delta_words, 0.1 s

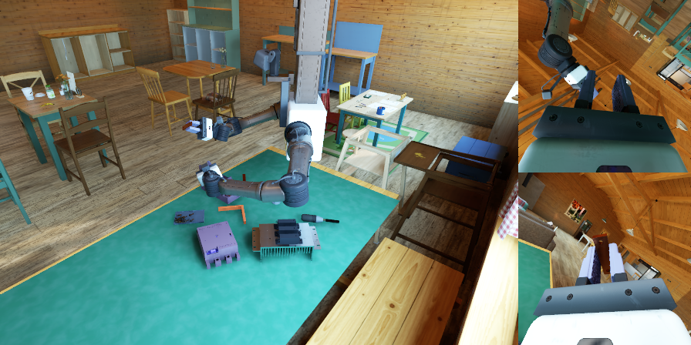R -308 554 1292, -75 -42 -51, -5 -73 68, 18. L -232 702 1177, -32 9 94, -89 33 -33, 30. Base. Camera 1024, 0 53 85, 100 0 0

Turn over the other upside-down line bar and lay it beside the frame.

R left 2 down 39 away 8 tipnear 2 cw 5 tipright 17 close 18 L right 0 tipaway 0
